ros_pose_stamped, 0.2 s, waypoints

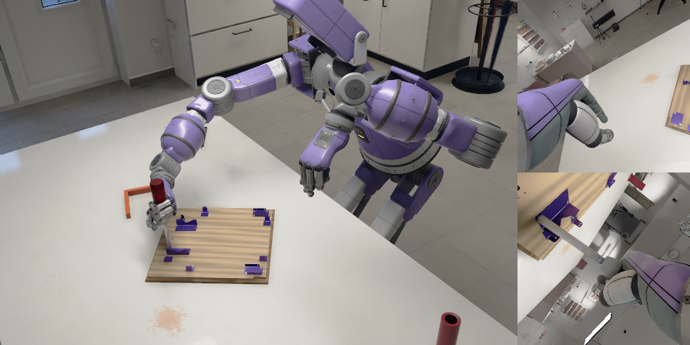R 762 -1 149, 92 38 -5, -38 92 -3, 0, tips 35 64 102, 21 41 65, 6 40 64, -10 38 58. L 470 331 319, 0 0 -100, -97 -25 0, 5, tips 15 -32 124, 15 -62 125, 7 -44 74, -10 -41 66. Base. Camera 1052 1083 983, -43 -72 -55, -84 54 -6
right_pose: {position: {x: 0.7624, y: -0.0011, z: 0.1494}, orientation: {x: -0.151, y: 0.707, z: 0.122, w: 0.680}}
right_gripper: {position: 0.0000}
right_thumb: {thumb_x: 0.0349, thumb_y: 0.0644, thumb_z: 0.1021}
right_index: {index_x: 0.0208, index_y: 0.0407, index_z: 0.0645}
right_middle: {middle_x: 0.0058, middle_y: 0.0401, middle_z: 0.0642}
right_ring: {ring_x: -0.0096, ring_y: 0.0376, ring_z: 0.0583}
left_pose: {position: {x: 0.4700, y: 0.3308, z: 0.3192}, orientation: {x: 0.792, y: -0.611, z: 0.000, w: 0.000}}
left_gripper: {position: 0.0054}
left_thumb: {thumb_x: 0.0150, thumb_y: -0.0323, thumb_z: 0.1242}
left_index: {index_x: 0.0154, index_y: -0.0616, index_z: 0.1251}
left_middle: {middle_x: 0.0067, middle_y: -0.0438, middle_z: 0.0740}
left_ring: {ring_x: -0.0098, ring_y: -0.0405, ring_z: 0.0662}
base: {forward: 0.0000, left: 0.0000, turn_left: 0.000}

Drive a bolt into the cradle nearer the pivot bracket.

right_pose: {position: {x: 0.7618, y: -0.0014, z: 0.1424}, orientation: {x: -0.151, y: 0.704, z: 0.122, w: 0.683}}
right_thumb: {thumb_x: 0.0345, thumb_y: 0.0645, thumb_z: 0.1020}
right_index: {index_x: 0.0207, index_y: 0.0472, index_z: 0.0579}
right_middle: {middle_x: 0.0060, middle_y: 0.0479, middle_z: 0.0600}
right_ring: {ring_x: -0.0105, ring_y: 0.0404, ring_z: 0.0555}
left_pose: {position: {x: 0.4708, y: 0.3306, z: 0.3191}, orientation: {x: 0.792, y: -0.611, z: 0.000, w: 0.000}}
left_gripper: {position: 0.0061}
left_thumb: {thumb_x: 0.0152, thumb_y: -0.0316, thumb_z: 0.1241}
left_middle: {middle_x: 0.0067, middle_y: -0.0437, middle_z: 0.0740}
left_ring: {ring_x: -0.0098, ring_y: -0.0406, ring_z: 0.0657}
base: {forward: -0.0001, left: 0.0001, turn_left: 0.000}
